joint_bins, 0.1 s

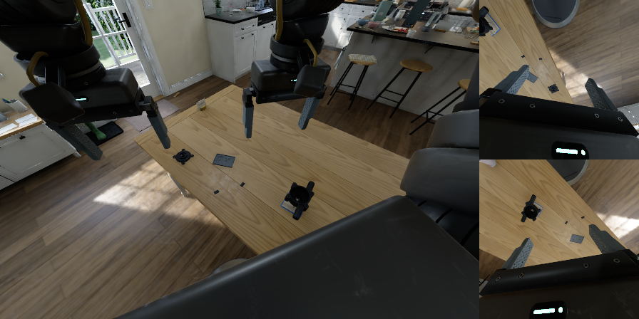R joints 140 33 -90 132 -78 48 -158, 339 -188 1269, 0 0 -100, 13 99 0, 110. L joints 137 16 -93 117 -77 45 -172, 377 89 1274, 0 0 -100, 12 99 0, 110. Torso joints 795. Base. Camera 122 -27 1485, 59 -22 -78, -35 -94 0

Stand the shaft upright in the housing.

128 129 128 129 128 128 128 255 131 127 123 127 133 129 128 255 128 128 128 115
